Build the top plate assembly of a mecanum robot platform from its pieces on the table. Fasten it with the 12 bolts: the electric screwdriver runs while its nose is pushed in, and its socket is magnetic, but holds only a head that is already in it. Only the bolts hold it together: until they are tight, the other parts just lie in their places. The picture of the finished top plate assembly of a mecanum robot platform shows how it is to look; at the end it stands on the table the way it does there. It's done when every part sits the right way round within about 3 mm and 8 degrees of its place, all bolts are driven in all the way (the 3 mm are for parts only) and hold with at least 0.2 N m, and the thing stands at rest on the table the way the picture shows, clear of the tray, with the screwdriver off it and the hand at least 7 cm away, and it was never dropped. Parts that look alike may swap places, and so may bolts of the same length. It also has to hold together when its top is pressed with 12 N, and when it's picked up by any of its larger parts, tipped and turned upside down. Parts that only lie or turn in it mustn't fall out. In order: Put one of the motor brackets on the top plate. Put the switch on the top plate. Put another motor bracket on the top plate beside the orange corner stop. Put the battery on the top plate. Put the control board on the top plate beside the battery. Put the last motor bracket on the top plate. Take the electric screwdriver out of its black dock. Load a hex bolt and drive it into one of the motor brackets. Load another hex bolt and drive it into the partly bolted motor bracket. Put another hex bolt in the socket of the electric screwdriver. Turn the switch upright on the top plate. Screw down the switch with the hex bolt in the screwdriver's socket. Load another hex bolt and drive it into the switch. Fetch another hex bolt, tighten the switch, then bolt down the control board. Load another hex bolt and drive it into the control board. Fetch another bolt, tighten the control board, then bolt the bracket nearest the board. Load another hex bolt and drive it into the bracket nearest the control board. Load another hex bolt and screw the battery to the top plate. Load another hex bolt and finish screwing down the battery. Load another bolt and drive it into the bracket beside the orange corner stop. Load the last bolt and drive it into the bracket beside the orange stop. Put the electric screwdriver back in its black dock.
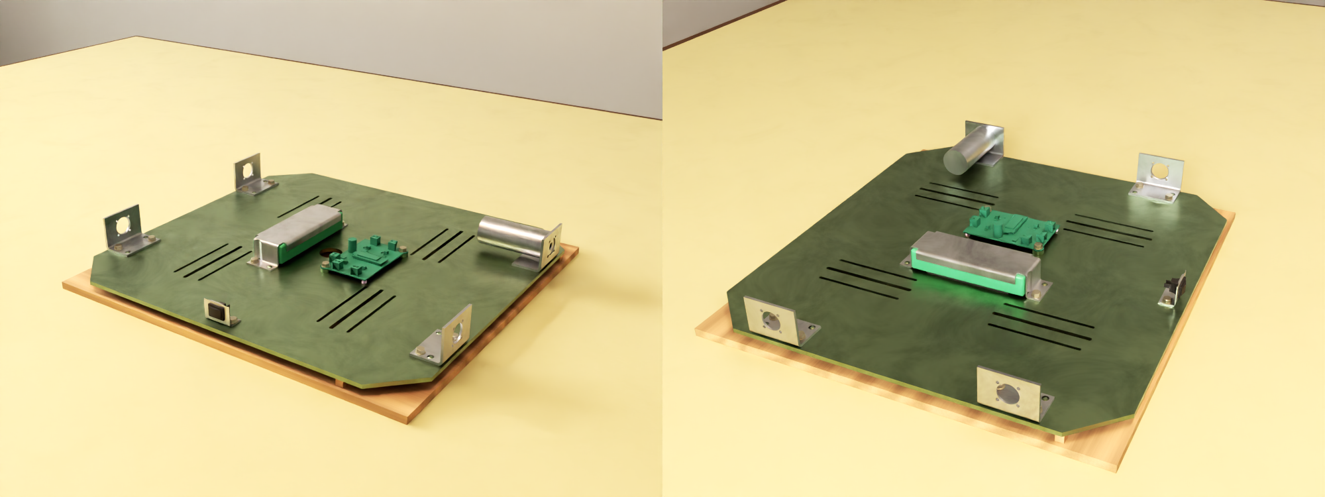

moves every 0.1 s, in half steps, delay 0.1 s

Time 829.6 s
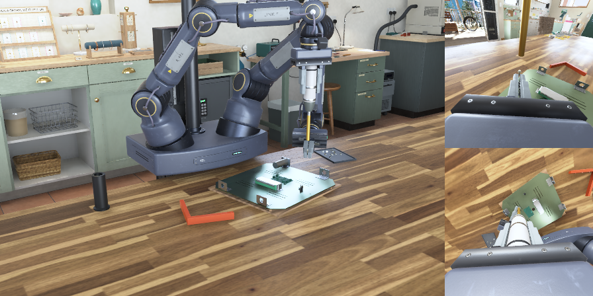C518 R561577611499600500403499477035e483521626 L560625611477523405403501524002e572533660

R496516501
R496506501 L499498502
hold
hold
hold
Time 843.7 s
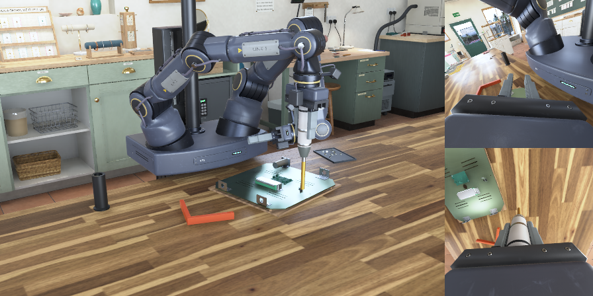C518 R546592552499600500553501415035e481543594 L515618631401513492498539592024e560534648

R494500487 L491504527488534493500
R497498495 L495506526488534493500
L498508523488534493500
L500508523490536492500
L503510520490536492500
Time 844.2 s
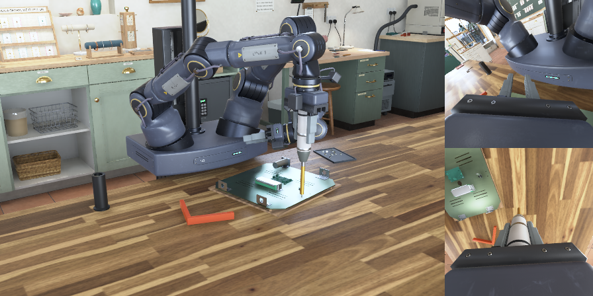C518 R545594548499600500553500415035e482545593 L513620638405520523530549582024e555533645

R499496502 L505512519488536493500e473504482
L508514516488534493500
L513514511490534492500
L517514510487534491500
L519514509487534491500
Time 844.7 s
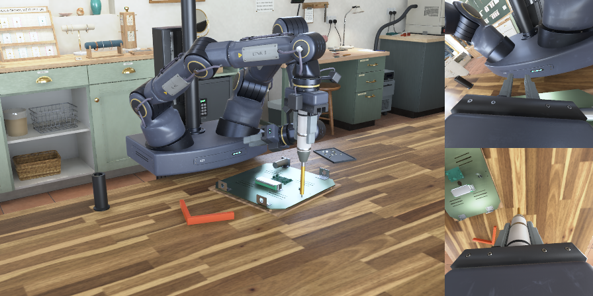C518 R545594548499600500553500415035e483545593 L516623642419530550558553562024e548534642

L520514505487534491500
L522514498489534490500
L524514496489536490500
L525516493487534491500
L527514487487534489500e468504488
